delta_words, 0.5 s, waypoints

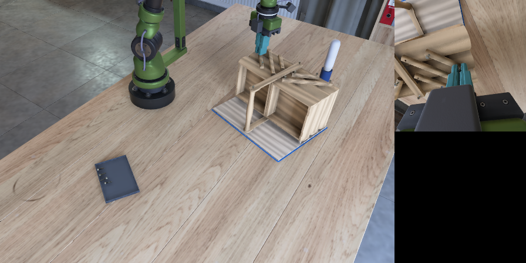R 218 579 1003, 0 100 1, -57 -1 82, 6. Camera 1533, 0 69 72, 100 -1 0

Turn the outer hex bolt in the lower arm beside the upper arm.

R down 1 cw 25 open 11
